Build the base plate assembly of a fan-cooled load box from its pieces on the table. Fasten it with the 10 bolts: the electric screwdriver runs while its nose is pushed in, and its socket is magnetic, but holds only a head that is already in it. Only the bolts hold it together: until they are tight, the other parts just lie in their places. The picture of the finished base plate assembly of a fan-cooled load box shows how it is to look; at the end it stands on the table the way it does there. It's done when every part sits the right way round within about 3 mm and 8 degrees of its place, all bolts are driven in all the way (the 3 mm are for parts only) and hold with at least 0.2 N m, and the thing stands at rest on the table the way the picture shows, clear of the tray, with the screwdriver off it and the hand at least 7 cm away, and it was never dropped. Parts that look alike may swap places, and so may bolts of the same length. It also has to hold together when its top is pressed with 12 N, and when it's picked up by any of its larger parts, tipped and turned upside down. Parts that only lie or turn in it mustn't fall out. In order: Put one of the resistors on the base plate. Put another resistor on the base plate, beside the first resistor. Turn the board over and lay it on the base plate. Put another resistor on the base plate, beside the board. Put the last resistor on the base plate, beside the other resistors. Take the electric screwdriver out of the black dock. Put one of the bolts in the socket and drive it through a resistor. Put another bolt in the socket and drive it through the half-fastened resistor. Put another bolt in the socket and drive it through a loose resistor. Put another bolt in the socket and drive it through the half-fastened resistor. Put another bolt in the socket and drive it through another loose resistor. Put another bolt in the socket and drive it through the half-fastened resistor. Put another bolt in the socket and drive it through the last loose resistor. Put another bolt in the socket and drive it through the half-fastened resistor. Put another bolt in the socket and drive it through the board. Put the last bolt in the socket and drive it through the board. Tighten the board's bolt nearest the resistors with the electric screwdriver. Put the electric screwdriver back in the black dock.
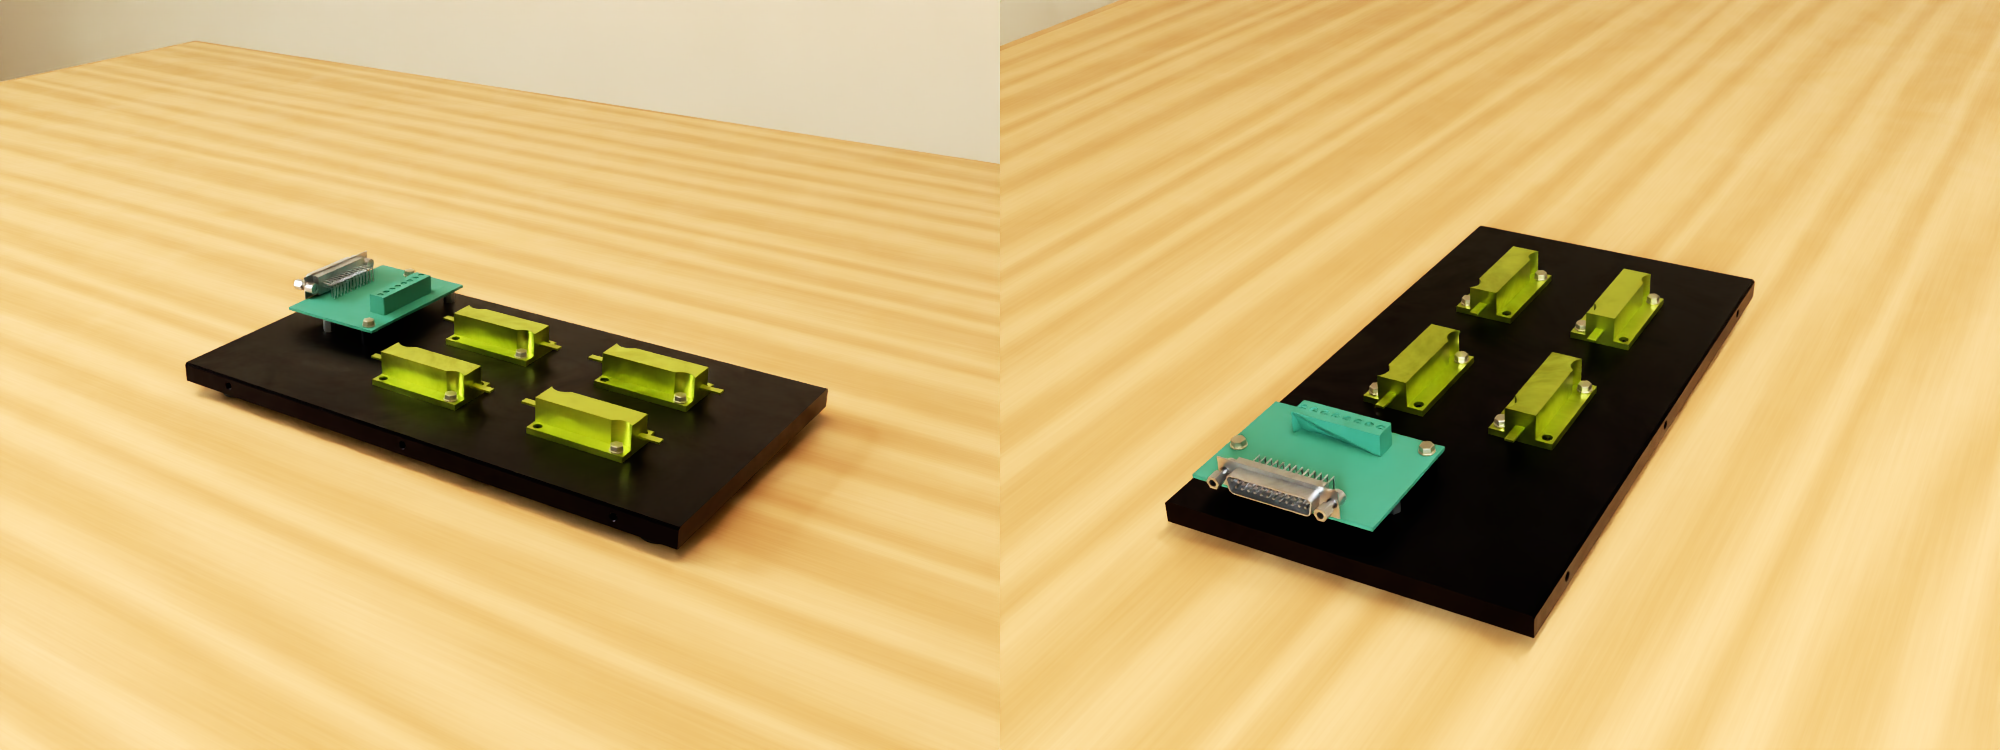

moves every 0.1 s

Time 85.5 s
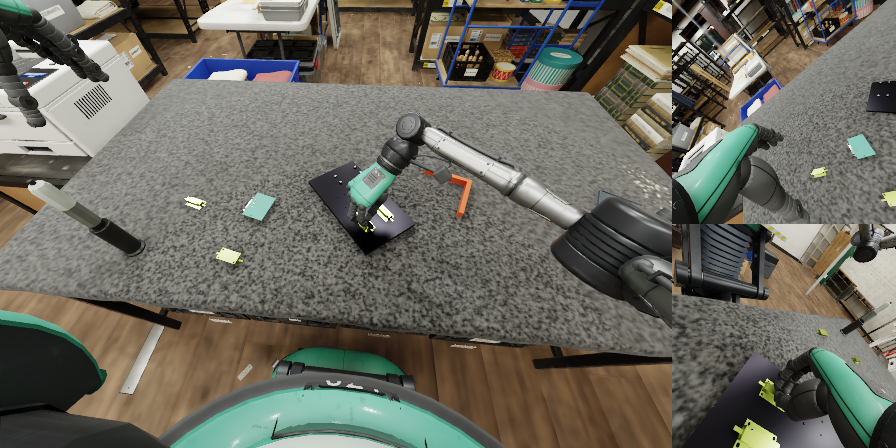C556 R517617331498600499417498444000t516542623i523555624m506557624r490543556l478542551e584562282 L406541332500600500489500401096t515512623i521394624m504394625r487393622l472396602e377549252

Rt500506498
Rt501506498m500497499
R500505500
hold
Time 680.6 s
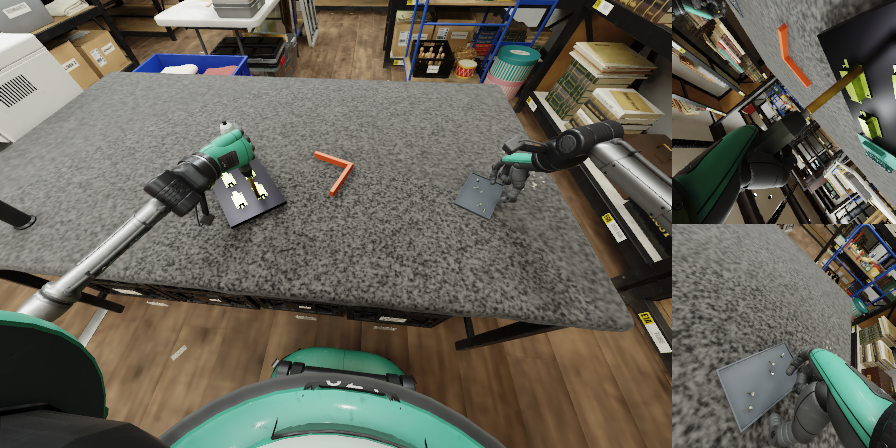C556 R606613352498598483510517598040t515509615i515584616m506544574r490540566l479539559e615558253 L440580369466508594406489467000t534436603i520461566m505462566r491466562l478467559e391574244

hold
hold
hold
Lm501493493
hold
hold
hold
Lm500493493r499493492
hold
hold
hold
hold
Lm499493493
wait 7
Lm500493493l499491487
hold
Li501492491
hold
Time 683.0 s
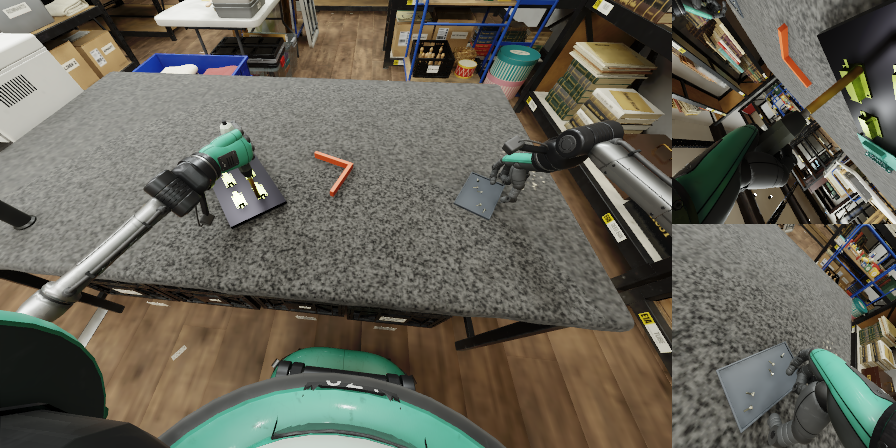C556 R606613352498598483510517598040t515509615i515584616m506544574r490541566l479539559e615558253 L440580369466508594406489467000t534436603i520461566m505462566r491466562l477468559e391574244

hold
hold
Ll500491488
Lm501493493
hold
hold
Li501492492
Lm500493493
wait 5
Lm499493493
hold
hold
Lr499493493
R498501501
R496505502
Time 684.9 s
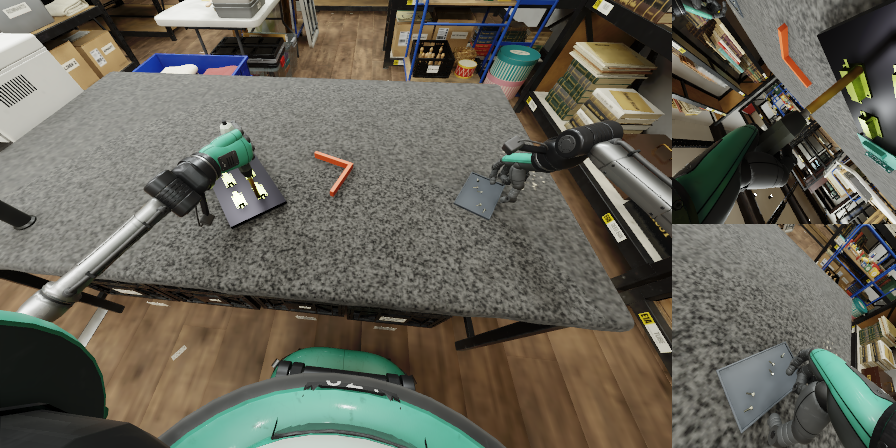C556 R605613352498598483510517598040t515509615i515584616m506544574r490540566l479539559e615558253 L440580369466508594406489467000t534436603i520461566m505462566r490466562l478468559e391574244

R493509502
R492514503
R493514503 Lm500493493
R496511502
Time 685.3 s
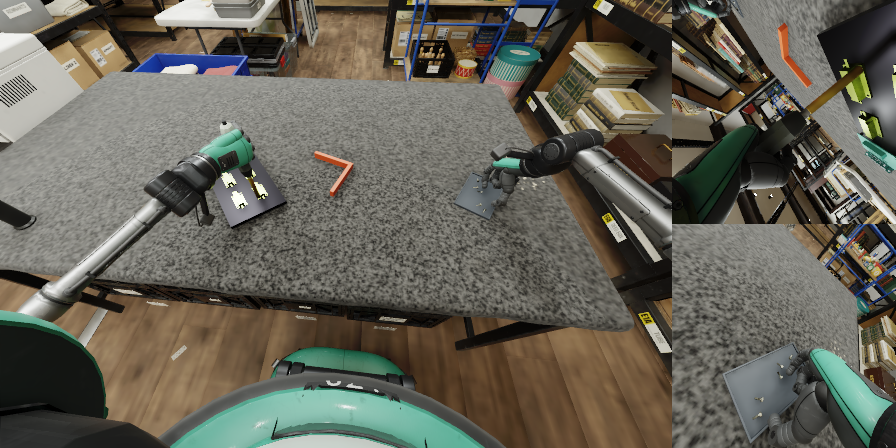C556 R603618353498598482510518598040t515509615i515584616m506544574r490540566l479539559e613560254 L440580369466508594406489467000t534436603i520461566m505462566r490466562l478468559e391574244

R498507500 Ll501491488
R498504499
R498502497
R498500495
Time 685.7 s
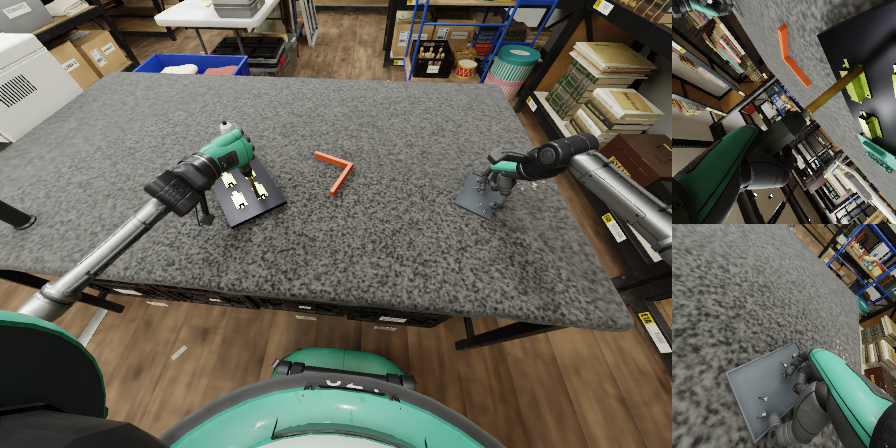C556 R602619352498598483510517598040t515509615i515584616m506544574r490541566l479539559e613561254 L440580369466508594406489467000t534436603i520461566m505462566r490466562l478468559e391574244

R497500493 Li501492493
R496500492 Lm501493493l500491488
R494500493e505496494
R493500494
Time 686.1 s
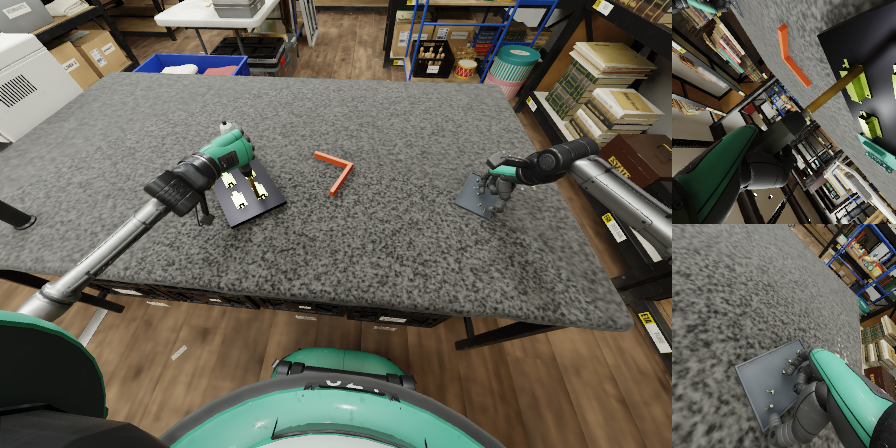C556 R600619349498598483510517598040t515509615i515584616m506544574r490541566l479539559e615560251 L440580369466508594406489467000t534436603i520461566m506462566r490466562l478468559e391574244

R492499496
R492500497
R491500499 L500506500
R491500500 Lm500493493
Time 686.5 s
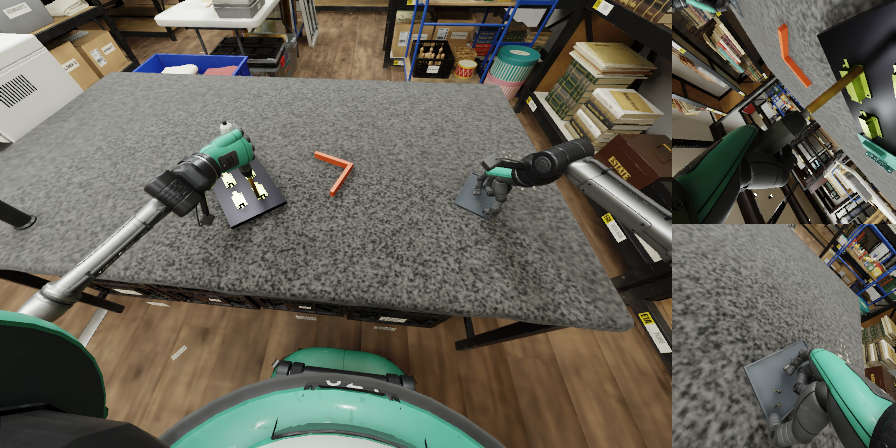C556 R597619348498598483510517598040t515509615i515584616m506544574r490541566l479539559e615560250 L440580369466508594406489467000t534436603i520461566m506462566r490466562l478468559e391574244

R491500502 Ll499491488
R492500503 L500505501
R493500505 Lm499492493r500492493
R493500506
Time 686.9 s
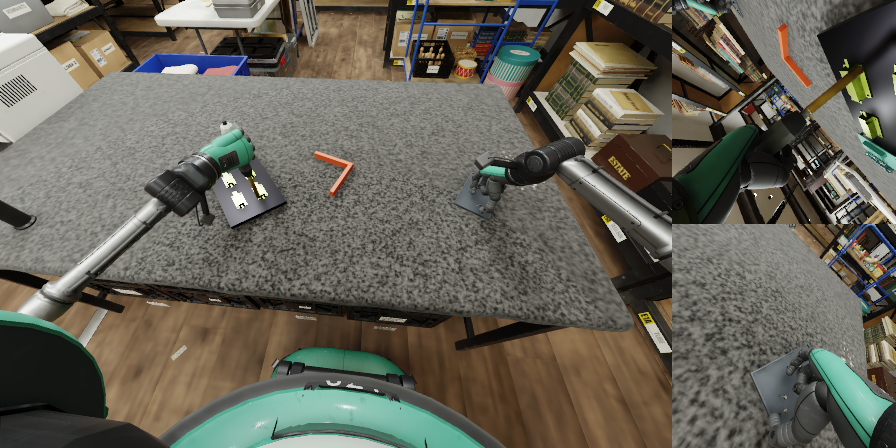C556 R594619349498598483510517598040t515509615i515584616m506544574r490541566l479539559e614561251 L440580369466508594406489467000t534436603i520461566m505462566r491466562l478468559e391574244

R494499506
R496497504
R500494502501500500500t500504494i500496494 Li501492492
R502493503502500500500t500507499i501493499m500500499r500500499
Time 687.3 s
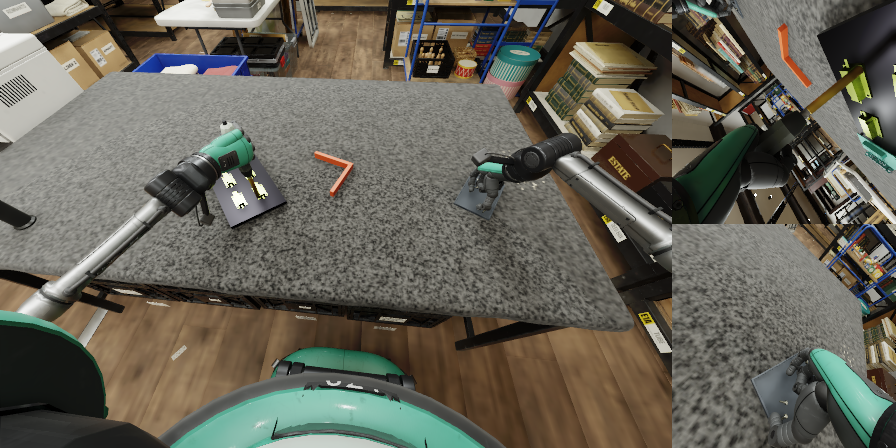C556 R593617351498599483510517598036t515512613i515582613m506544574r490540566l479539559e613561253 L440580369467508594406488468000t534436603i520461566m505462566r491466562l478468559e391574244

R503494504504500500500t501514498i502486497m500500497r500500497l500500498
R504495506505499499500t502521495i503480494l500500497 Lr499493493l500491488
R505497507507499499500t501519493i502482492m500500497r500500497l501500497
R507498509508499500500t502519489i503483488m500500497r500500497l501501497
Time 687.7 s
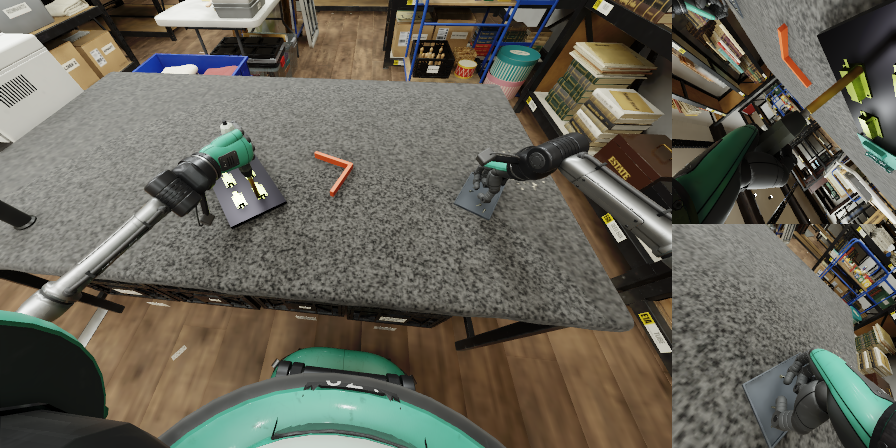C556 R595616353499600491509509599005t517533608i518561607m506544571r490540563l479539557e614561252 L440580369467508594406488468000t534436603i520461566m505462566r491466562l478468559e391574244

R508500511507498504500t501510491i502492493m500500497r500500497
R511501514506498509500t502513491i502489493m500500497r500500497l500500498 Lm500493493
R513503515505498513500t502506497i501495500m500500497r500500497l500500498
R514504515504499516500t502509497i501492499m500500497l500500498
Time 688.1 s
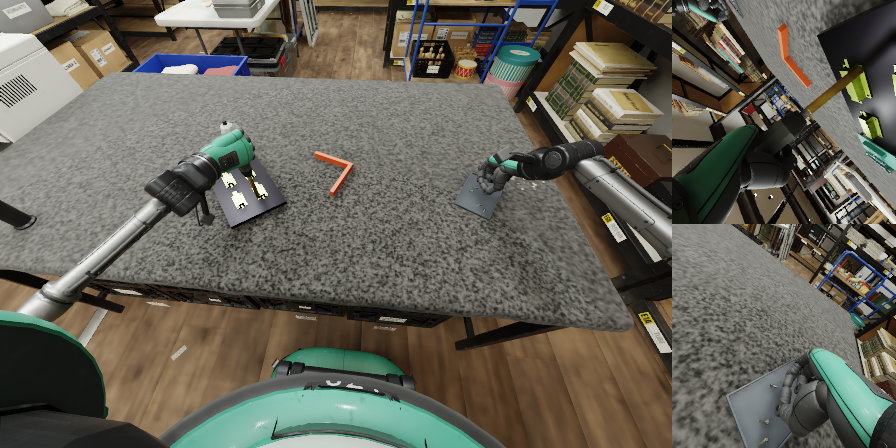C556 R599616359486599499506502600000t518542602i520554602m506544567r490540560l479539554e614561251 L440580369467508594406489467000t534436603i520461566m505462566r491466562l478468559e391574244

R513503515503499516500t502510495i502490497m500500497r500501497l500501498 L499506500
R509502513502499514500t502510495i502490496m500500497l500501498
R505501508501499510500t499493503i499505504m500500509r500500507l500499507
R502501504t499493503 Lm501493493
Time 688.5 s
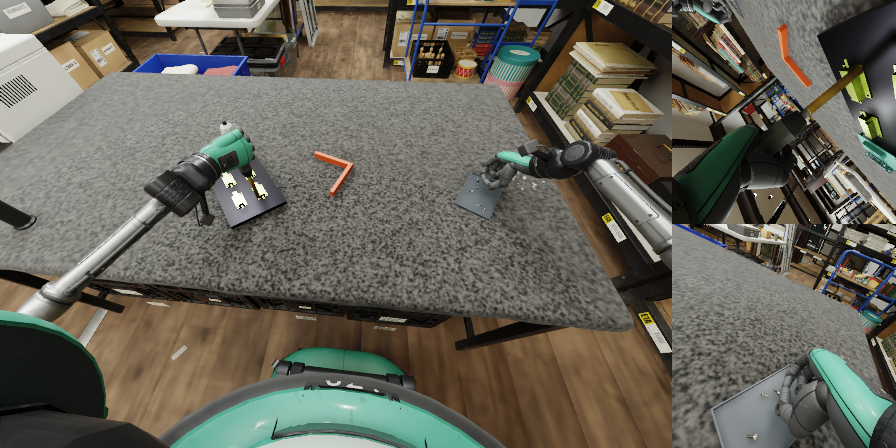C556 R601617363469595501504501600000t518540604i519554605m506543568r491540561l479539555e611563255 L440580369467508594406489467000t534436603i520461566m505462566r491466562l478468559e391574244

Lr499493492
Rm500500502l500500502 L500505500
R500500500m500500501
hold
Rr500500501
Lm500493493
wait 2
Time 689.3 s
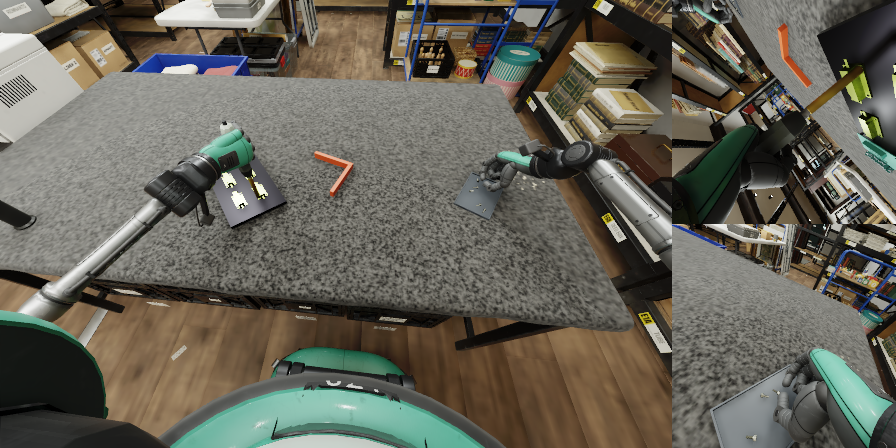C556 R601617363469595501504500600001t517535606i518558608m506543574r490540566l479539560e611563255 L440580369466508594406489467000t534436603i520461566m506462566r491466562l478468559e391574244

Lm499493493
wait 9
Lm500493493
hold
hold
hold
hold
Lm501492493r500492493
hold
hold
hold
Lr499493493
hold
Lm500493493
hold
Lm499493493
hold
hold
hold
Li500492492
hold
hold
Li501492492r499493492
R497502500500499500500
R494504500500498500500t501499500i500501500
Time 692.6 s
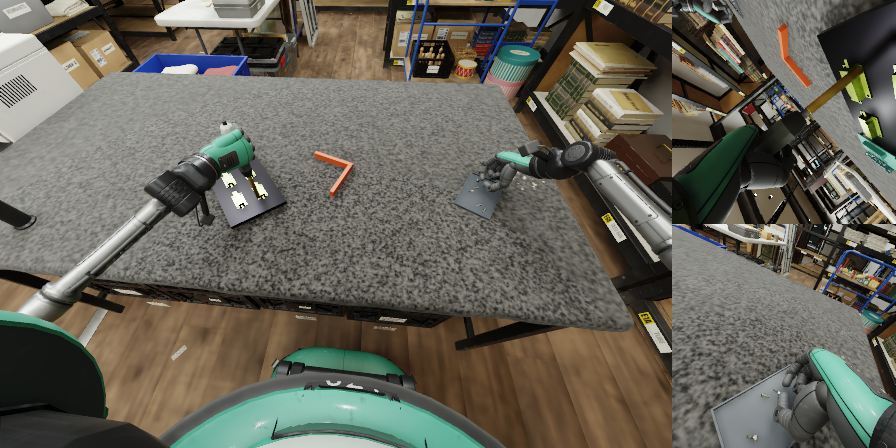C556 R601617363469595501503500600001t517535606i518559608m506543574r490540566l479539560e611563255 L440580369466508594406489467000t534436603i520461566m505462566r490466562l478468559e391574244

R489508499500496500500
R487511497500495500500t500499500
R489512497500495500500
R493511498
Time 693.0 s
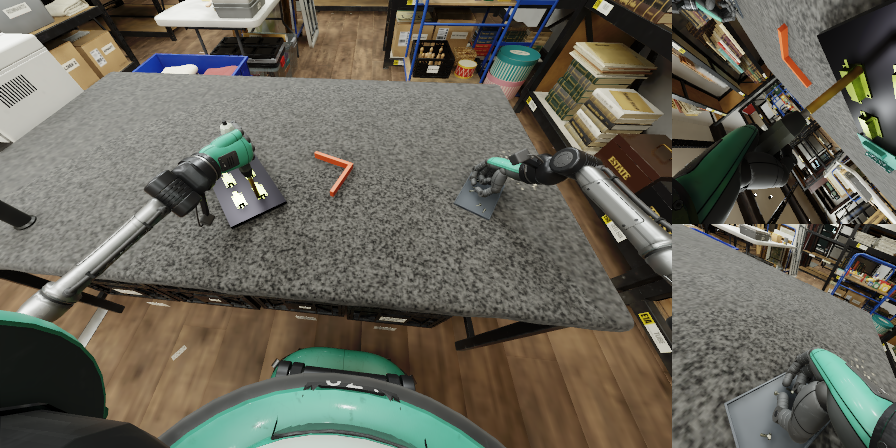C556 R597621362469595499497500600002t518534606i519559608m506544574r490540566l479539560e610565255 L440580369466508594406489467000t534436603i520461566m505462566r490466562l478468559e391574244

R497509499 Lm501493493
R499507499
R500504500
hold
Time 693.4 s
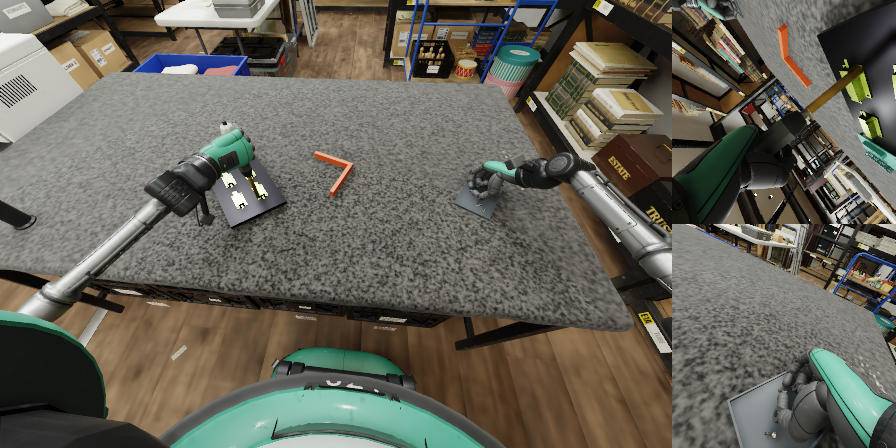C556 R596623361469595499497500600002t517534606i519559608m506544574r490540566l479539560e609566255 L440580369466508594406489467000t534436603i520461566m506462566r490466562l478468559e391574244

hold
Li502492492
hold
Lm500493493
Li501492492
R500501500
Lm499493493
R499502500 Lr500493493
R499502500500499500500
hold
R500502500500500500500t500501500i500499500
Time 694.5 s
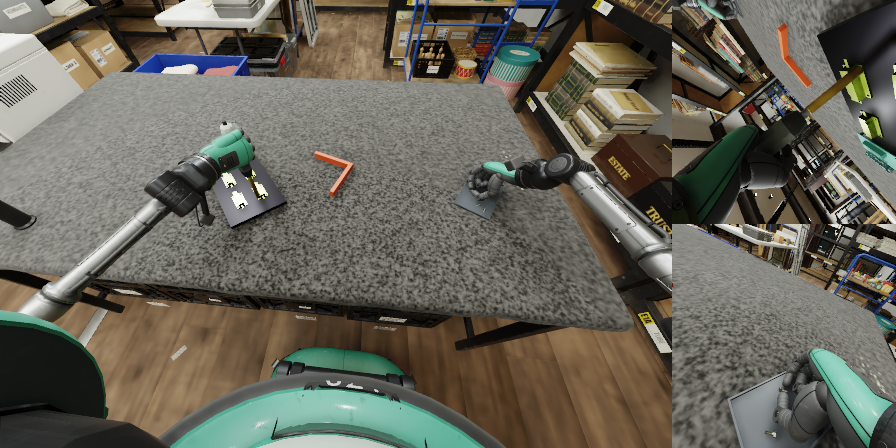C556 R596624361469595499496500600002t517535606i519559608m506544574r490540566l479539560e609566255 L440580369466507594406489467000t535436603i521461566m505462566r491466562l478468559e391574244

Rt500503499i500497499m500500498r500500498l500501499
Rt500504499m500500497r500500497l501500497
Ri500497499m500500497
Rm500500497r500500497l501500497 Li500492492
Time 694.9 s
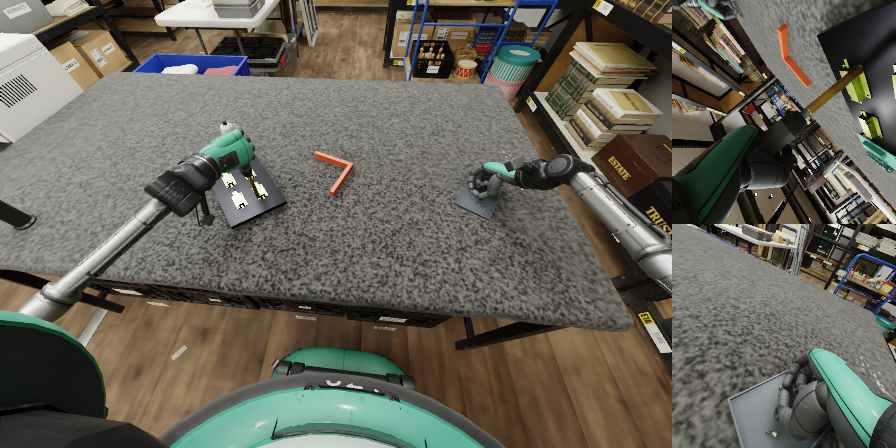C556 R596624361469595499496500600000t518538605i519557607m506544572r490540564l479539557e609566255 L440580369466507594406489467000t535436603i521461566m505462566r491466562l478468559e391574244

Rm500500497r500500497l500500497
Rt500501500i500499500m500500497
Rt500501500i500499500m500500497r500500497l500500498 Lm500493493
Rt500502500i500498500m500500497l500501498
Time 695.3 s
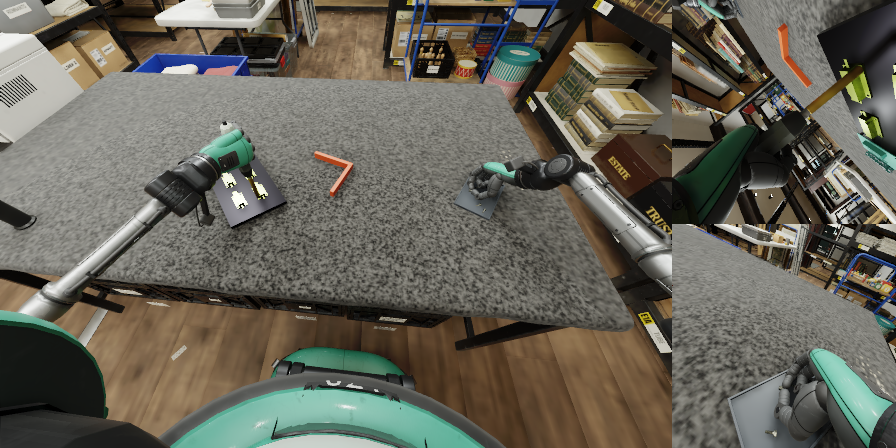C556 R596624361469595499497500600000t518539605i519555606m507544568r491540561l479539554e609566255 L440580369466507594406489467000t534436603i520461566m505462566r491466562l478468559e391574244

Rm500500497r499501498 Li501492492
Rr499501498
Rt500502500i500499500m500501498l500501499e492510499 Lr499493493
Ri500498500r500501499 Lm501493493
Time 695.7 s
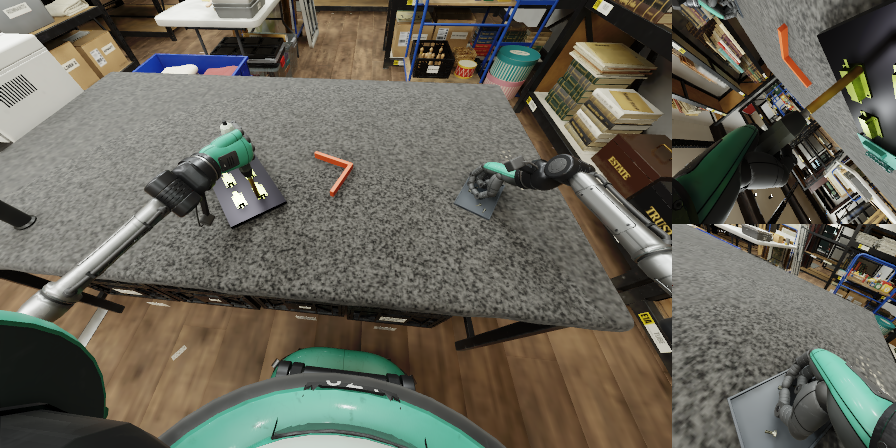C556 R596624361469595499496500600000t518540605i519554606m507544565r490541558l479540553e608567255 L440580369466507594406489467000t534436603i520461566m505462566r491466562l478468559e391574244

Rr500501499
hold
R500501501t500502499
Ri500497499
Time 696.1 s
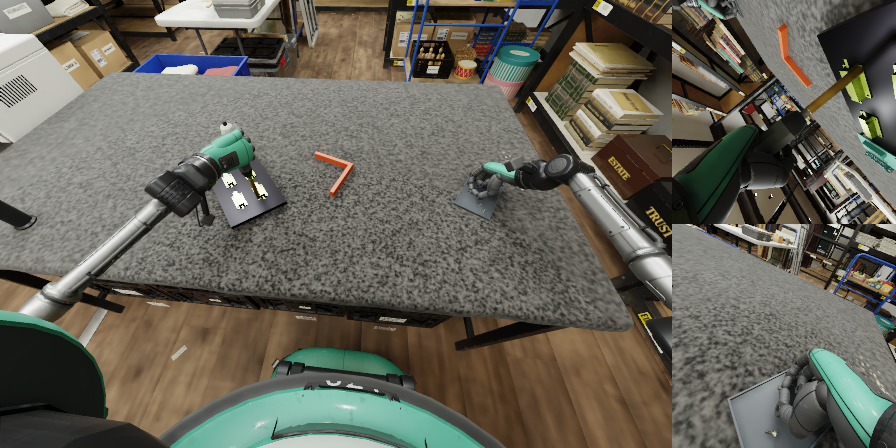C556 R596624361469595499497500600000t518540605i519554607m507545564r490542558l479541552e607569255 L440580369466507594406489467000t534436603i520461566m506462566r491466562l478468559e391574244

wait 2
Lm500493493
hold
Li502492492
R500500501
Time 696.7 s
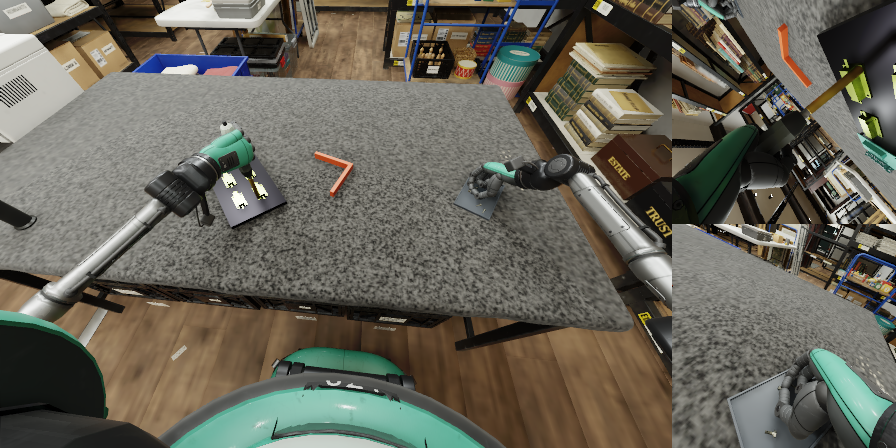C556 R596624361469595499497500600000t518540605i519554607m507545564r490542558l479541552e607569255 L440580369466507594406489467000t534436603i520461566m506462566r491466562l478468559e391574244

Lm499492493
Rt500503499 Li501492492
R500499501
R500498501
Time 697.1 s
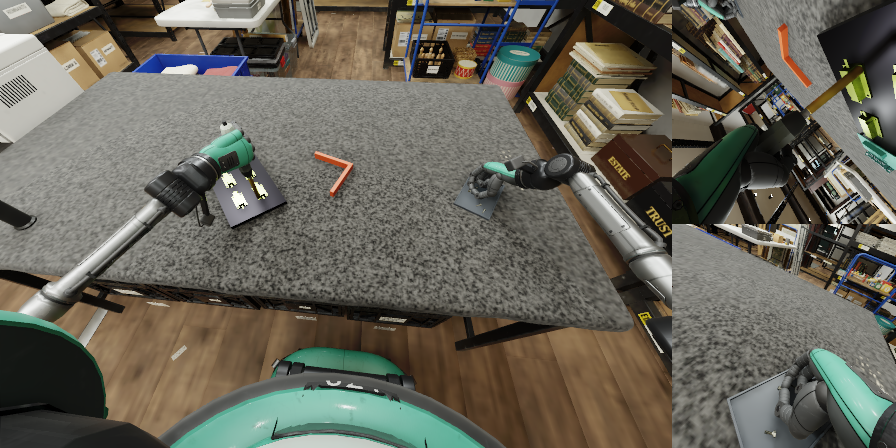C556 R596624361469595499497500600000t518540605i519554607m507545564r490542558l479541552e607569255 L440580369466508594406489467000t535436603i521461566m505462566r491466562l478468559e391574244

R499497501
R499495500
R500493500
R500491500
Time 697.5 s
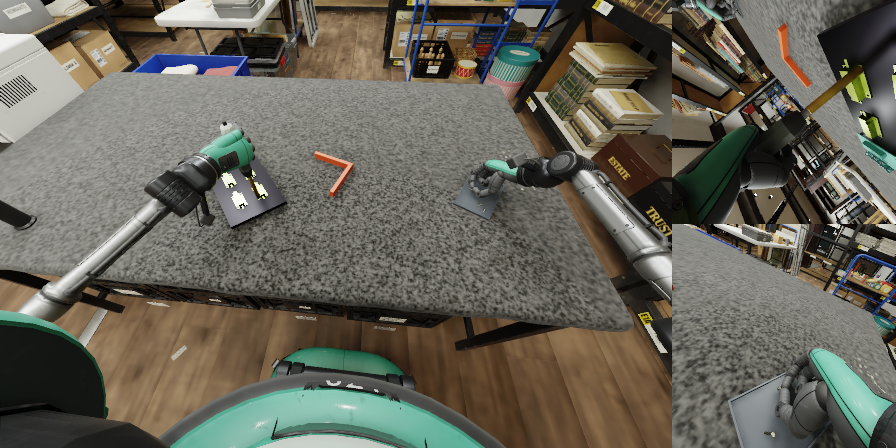C556 R596622361469595499497500600000t518540606i519554607m507545564r490542558l479541552e607568254 L440580369466508594406489467000t535436603i521461566m505462566r491466562l478468559e391574244

R499491501 Ll501490488
R499494501
Li500492492
Lm500493493
Ll500491488
hold
Ll499491488
Li501492492
hold
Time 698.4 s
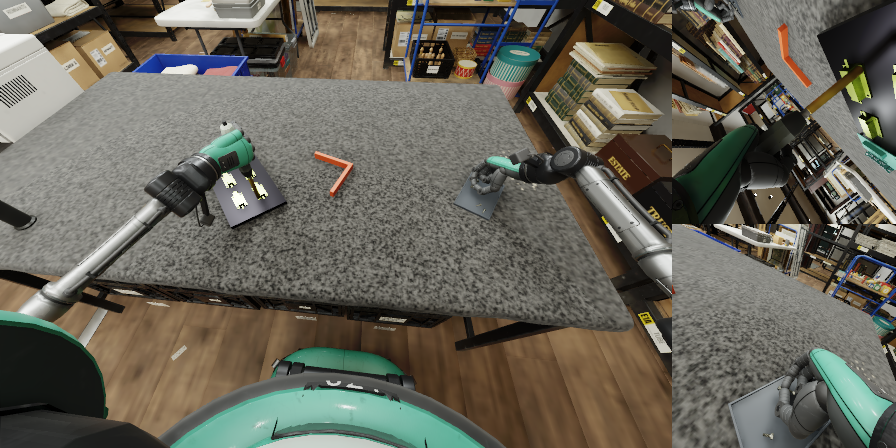C556 R596619361469595499497500600000t518540606i519554607m507545564r490542558l479541552e608567254 L440580369466508594406489467000t534436603i520461566m506462566r491466562l478468559e391574244

Lm501493493
hold
R500500500i501497498
R499498500500500501500t501503498r500501499
R498494500500500502500t501504498i501496498m500500499l500501499 L500504500
R493487499501501506500 L500501499m500493493
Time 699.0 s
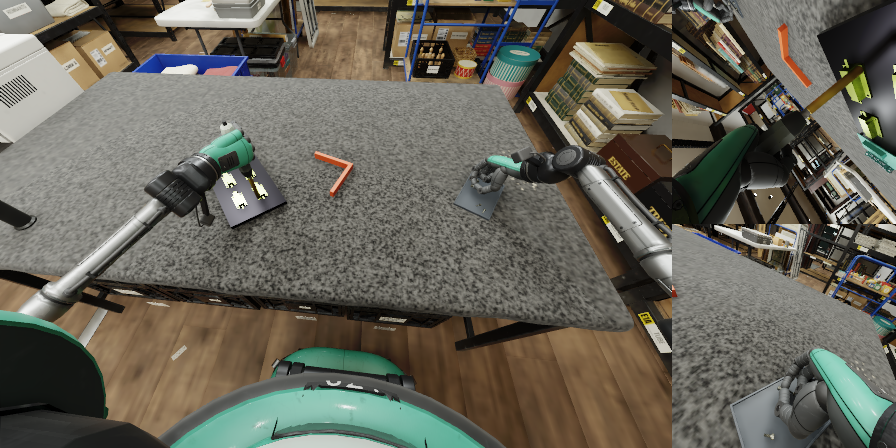C556 R595618361467594499497500600000t518540605i519553607m507545564r490543557l479541552e608567254 L440580369466508594406488467000t534436603i520461566m506462566r491466562l478468559e391574244

R487481498501501511500r500500499 L501497498
R479476497502502517500 L501491498
R473473495502503522500 L502485498
R469475494503504526500 L507474498501501499500m499493493
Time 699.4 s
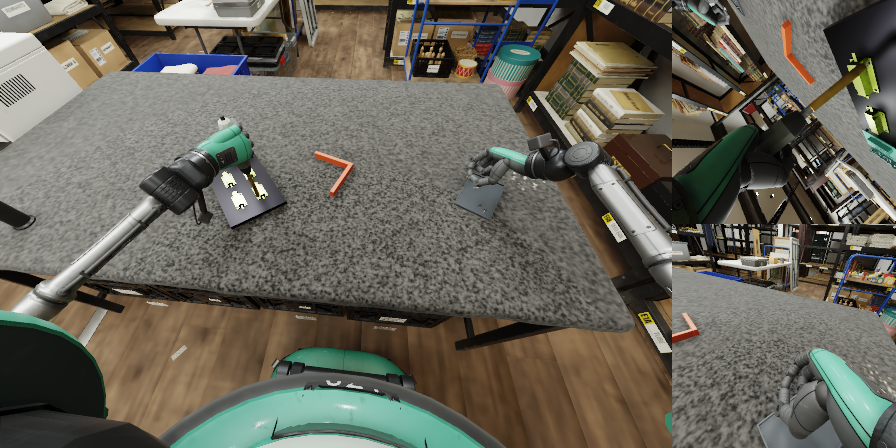C557 R585612356445583503500496600000t518540606i519553607m507545563r490543556l478542551e609573247 L440580364466506594406488467000t534436603i520461566m506462566r491466562l478468559e390578239

R467478493503504529500 L513469498500502499500l500491489
R465484491504504532500r500501499 L522464499500503500500
R465487489504504533500 L529461499500505500500
R464489489504504533500 L536460499500506500500
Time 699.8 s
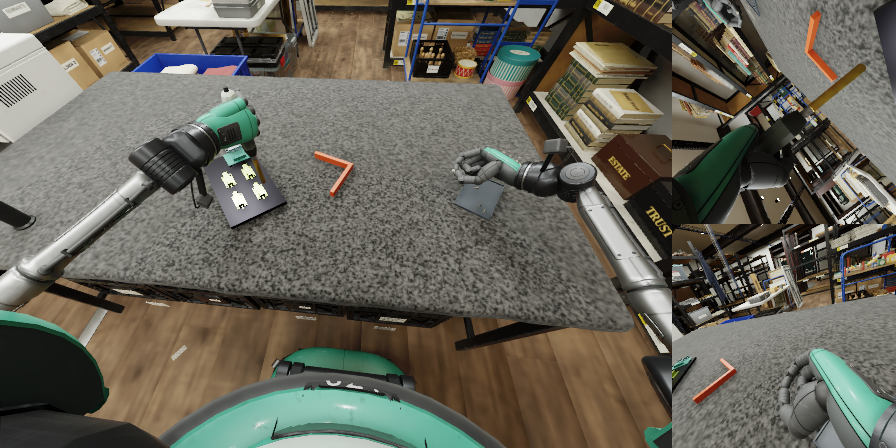C557 R570604353416553511508493599000t518540606i519553607m507545563r490543556l478542551e605581240 L449566364471506596405489472000t534436603i520461566m505462566r491466562l478467559e387572247

R462488490504504532500 L542462499500507500500
R460487490504504533500 L546465499499508500500i502492492
R460485489504504533500e466528483 L548469499499508499500
R459483490503504532500 L549472498499509499500
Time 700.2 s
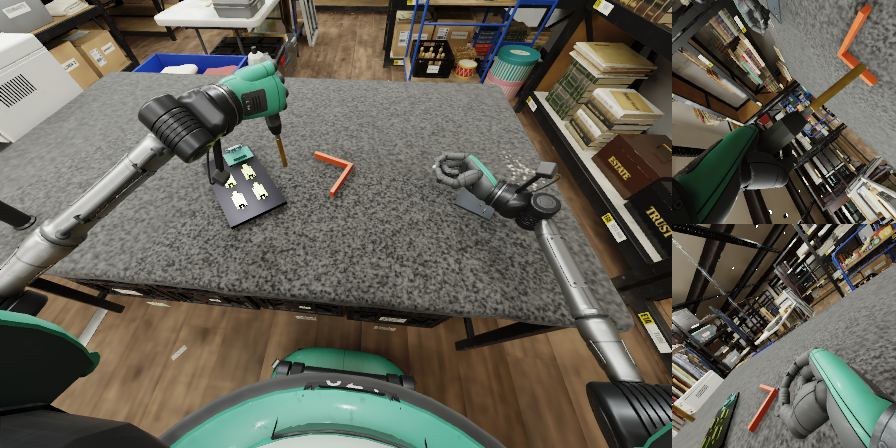C557 R554597349402511518517494598000t518541606i519553607m507545563r490543556l478542551e594592234 L468553364480506598402489481000t535436603i521461566m505462566r491466562l478467559e392571260

R458482493503503530500 L550474497500509499500i501492492m500493493l499491488
R458485495503501525500 L551474497500509500500
R460489497502499520500 L552476497500509500500
R465493499501497513500 L553480497499509500500
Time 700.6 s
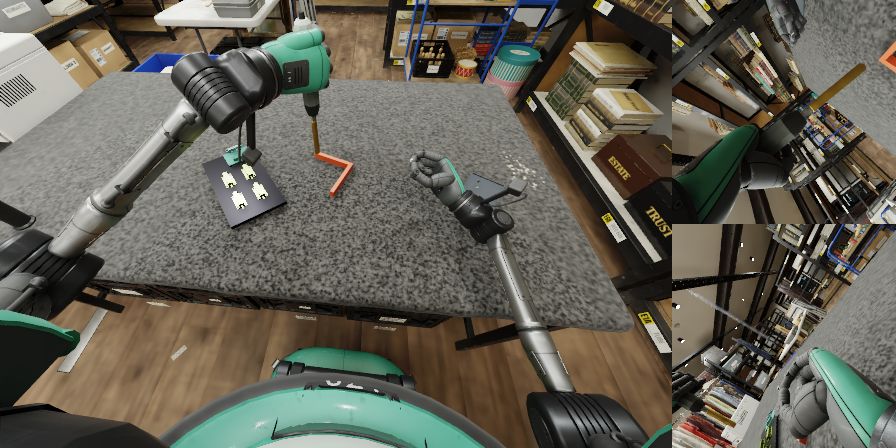C557 R538590347404478518520497598000t518541606i519553607m507545563r490543556l478542551e578600231 L489543363492505600401489493000t535436603i521461566m505462566r491466562l478468559e403571274

R470496501501495507500 L553485497499510499500
R478498502501495503500 L554490498500510499500i500492492
R485499502500496501500 L555493499500510500500e537501522
R493500501 L555495499499510500500
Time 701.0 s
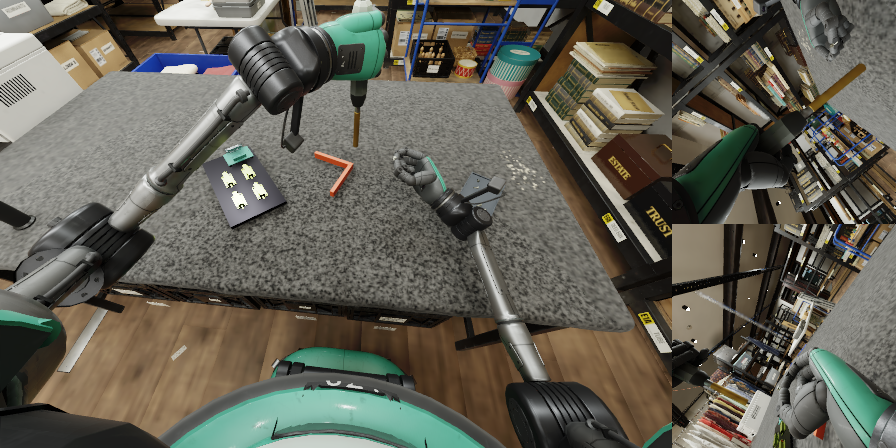C557 R530589348404474513514497599000t518541606i519553607m507545563r490543556l478542551e573601234 L512539362505505600401489506000t534436603i520461566m505462566r491466562l478468559e417571285

R498500501 L553494498499510500500
L546498499500508499500l500491488
L538504500500507499500
L526512501499505499500
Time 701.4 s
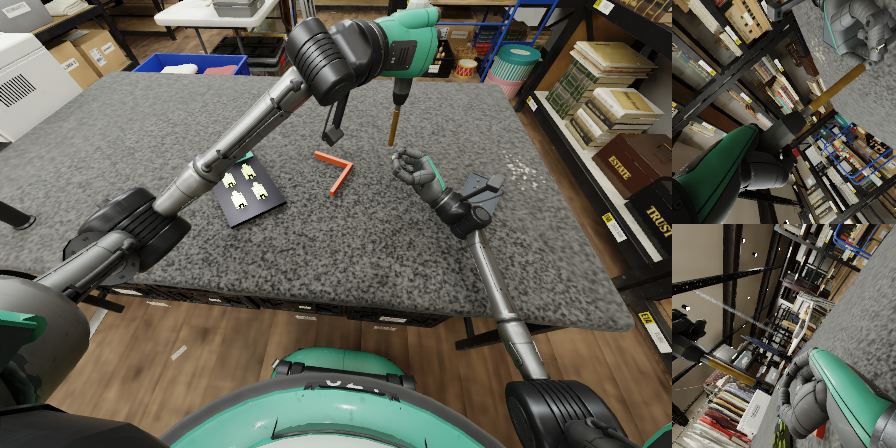C557 R529589348404474513514497599000t518541606i519553607m507545563r490543556l478542551e572601234 L530539362515505599402489516000t534436603i520461566m505462566r491466562l478467559e430570291

L515514501499503500500i501492492r499493492
L506514501l500492488
L502510501500501500500
L500506500
